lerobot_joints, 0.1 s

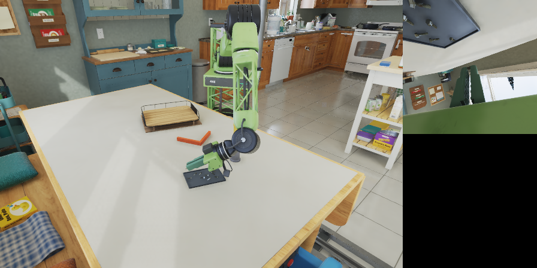R joints -15 66 80 -70 67 -37, 1017 33 71, 18 -85 -49, 98 20 0, 6. Torso joints 688. Base. Camera 1715 289 600, -85 -24 -47, -27 96 -1
{"j1.pos": -14.6, "j2.pos": 66.1, "j3.pos": 80.0, "j4.pos": -69.5, "j5.pos": 67.5, "j6.pos": -37.2, "grip.pos": 6, "t1.pos": 687.7, "forward.pos": 0.0, "left.pos": 0.0, "turn_left.pos": 0.0}

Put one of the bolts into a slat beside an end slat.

{"j1.pos": -14.6, "j2.pos": 66.2, "j3.pos": 79.9, "j4.pos": -69.5, "j5.pos": 67.5, "j6.pos": -37.3, "grip.pos": 0, "t1.pos": 687.7, "forward.pos": 14.4, "left.pos": 20.0, "turn_left.pos": -3.0}
